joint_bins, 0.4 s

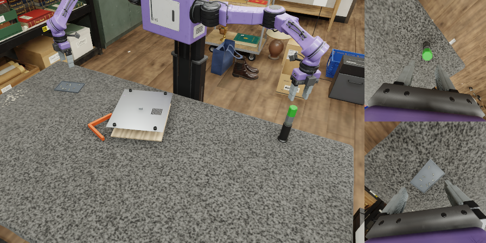R joints 118 62 42 94 -55 -79 57, 510 -393 158, 0 0 -100, 18 98 0, 94. L joints 80 115 98 71 -50 -110 40, 205 772 258, 0 0 -100, -74 67 -1, 52. Torso joints 784. Base. Camera 1252 941 919, -62 -45 -65, -60 80 1

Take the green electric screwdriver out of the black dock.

128 128 128 128 128 128 128 255 127 127 94 130 121 167 139 142 128 128 128 128
